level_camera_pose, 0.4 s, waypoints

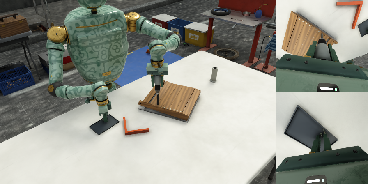R -242 878 1009, 0 100 0, -13 0 99, 12. L 67 685 1057, 0 100 0, -99 0 11, 36. Base. Camera 893, -3 57 82, 100 6 0
R439720502500600500487500599012 L517671514500600500401500511036 B500500500

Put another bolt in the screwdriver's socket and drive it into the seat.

R439720502500600500487500599007 L517671514500600500401500511026
